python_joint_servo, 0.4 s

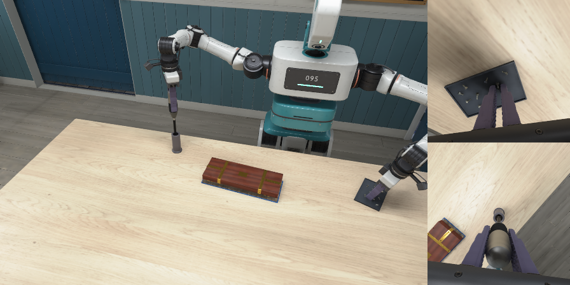R joints 51 112 -36 105 -72 101 62, 275 -544 241, 1 0 -100, -87 -49 -1, 37. L joints 86 66 -101 105 -80 76 89, 385 292 18, -16 -21 -97, 80 -60 0, 10. Torso joints 290. Base. Camera 1331 -130 938, -76 -17 -62, -22 97 0
right.servo_j([0.886, 1.951, -0.636, 1.834, -1.263, 1.770, 1.088])
right.gripper.move(0.037)
left.servo_j([1.498, 1.159, -1.761, 1.841, -1.395, 1.327, 1.558])
left.gripper.move(0.010)
torso.move(0.290)
base.move(0.000, 0.000, 0.000)

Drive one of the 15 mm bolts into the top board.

right.servo_j([0.851, 1.923, -0.513, 1.788, -1.256, 1.865, 1.100])
right.gripper.move(0.000)
left.servo_j([1.495, 1.166, -1.763, 1.848, -1.405, 1.316, 1.567])
left.gripper.move(0.000)
